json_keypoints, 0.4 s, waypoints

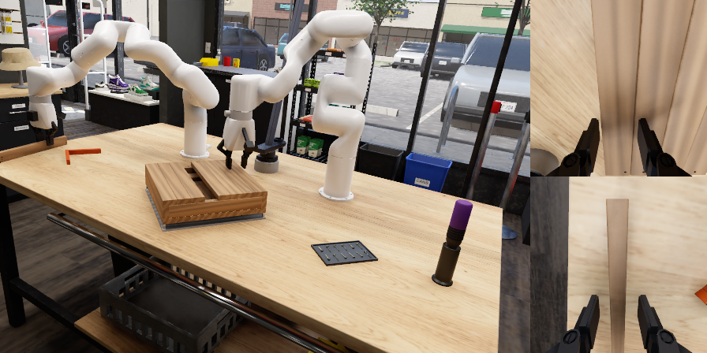R 449 -790 48, 0 0 -100, -18 98 0, 44. L 291 46 115, -1 -3 -100, 82 -57 0, 44. Camera 1324 738 522, -82 -46 -34, -51 85 9
{"right": {"points": [449.1, -789.8, 167.9, 455.1, -821.3, 47.9, 443.2, -758.0, 47.9]}, "left": {"points": [292.3, 49.5, 235.2, 317.0, 28.0, 115.4, 264.2, 64.5, 115.2]}}

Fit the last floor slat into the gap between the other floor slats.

{"right": {"points": [449.5, -789.2, 161.4, 456.0, -821.3, 41.6, 443.9, -758.0, 41.3]}, "left": {"points": [292.5, 49.5, 235.0, 317.1, 28.0, 115.2, 264.2, 64.5, 115.0]}}
